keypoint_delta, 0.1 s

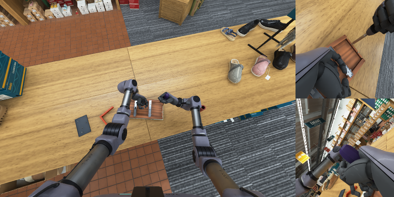R 65 660 231, -89 -7 -46, -45 -12 89, 0, tips 35 64 103, 21 39 66, 5 38 66, -11 34 62, -26 31 59. L -26 784 222, 30 44 -85, -55 -65 -53, 3, tips 15 -34 109, 22 -60 110, 5 -44 74, -11 -40 66, -27 -37 59. Base. Head 0 69. Camera 1645, 0 93 36, 100 0 0

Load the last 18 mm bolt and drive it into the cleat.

R500502501500502499500502499t500501499i498506493m503509491r502508492l500509488 L500500500498497498503503503t500500500i500500500m500500500r500500500l500500500
